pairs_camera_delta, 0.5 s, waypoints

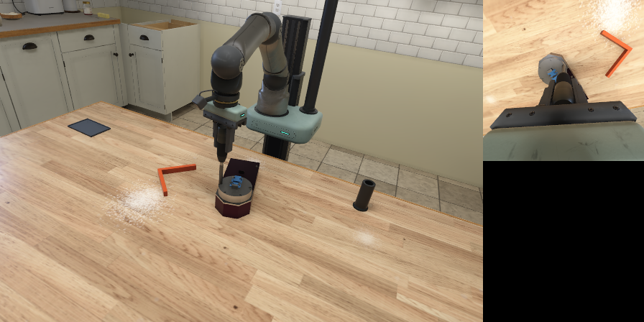R -51 -44 838, -8 85 52, -79 -37 49, 30. Base. Camera 617, 8 -84 -53

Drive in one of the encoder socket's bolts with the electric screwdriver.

position x=+12 y=-17 z=-18 rotation rx=+0.3 ry=+0.3 rz=-0.4 grip=-29 | base forward=+0 left=+0 turn_left=+0.0
